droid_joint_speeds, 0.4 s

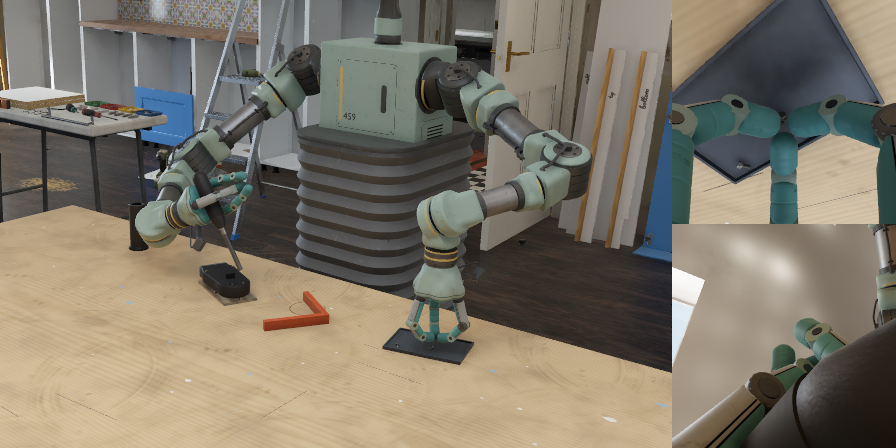R joints 48 29 -66 67 -27 93 -55, 491 -36 238, -18 85 49, -98 -17 -5, 24, tips 0 27 134, 11 11 154, -15 8 156. L joints 54 64 -69 95 -135 95 98, 452 420 22, 0 0 -100, -10 99 0, 8, tips 0 12 133, 10 -6 133, -10 -6 132. Torso joints 357. Base. Camera 1760 1157 689, -77 -57 -29, -60 80 3

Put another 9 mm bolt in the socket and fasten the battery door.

[0.00, 0.00, 0.00, 0.00, 0.00, 0.00, 0.00, 0.81, 0.000, 0.000, 0.000, 0.000, 0.000, 0.000, 0.002, -0.002, 0.000, 0.09, -0.04, -0.01, -0.01, -0.01, 0.11, -0.03, 0.94, 0.000, 0.000, 0.000, 0.000, 0.000, 0.000, 0.000, 0.000, 0.000, 0.000, 0.000, 0.000, 0.000]
